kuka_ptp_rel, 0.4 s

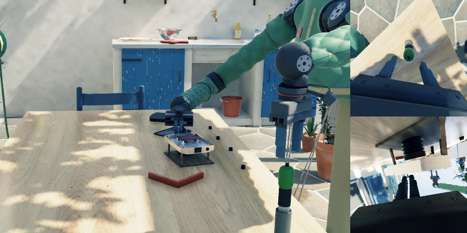R joints 43 30 -71 102 98 -20 130, 690 160 95, 17 96 -23, -98 17 0, 6. L joints 34 100 -50 88 99 -75 -60, 533 905 246, 0 0 -100, 77 63 0, 60. Torso joints 727. Camera 951 1983 593, -13 -96 -24, -99 13 2

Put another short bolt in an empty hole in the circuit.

R: PTP_REL {A1 -0.60, A2 -0.19, A3 0.20, A4 -0.40, A5 0.34, A6 -0.06, A7 -1.20}
R: GRIP(0.4)
